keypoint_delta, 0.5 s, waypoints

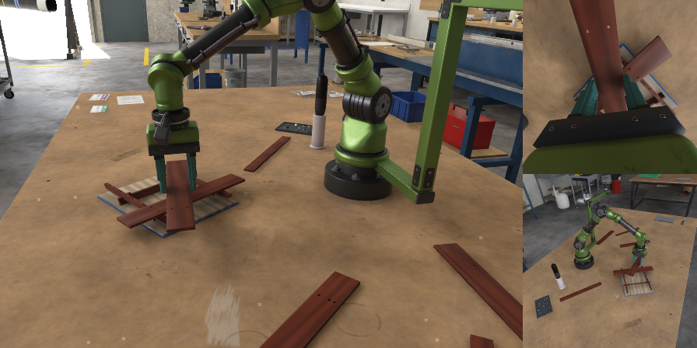R -159 367 790, 4 100 0, -98 4 -20, 47. Camera 459, 1 40 92, 100 -2 0

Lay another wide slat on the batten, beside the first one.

R478507566487501457513500531
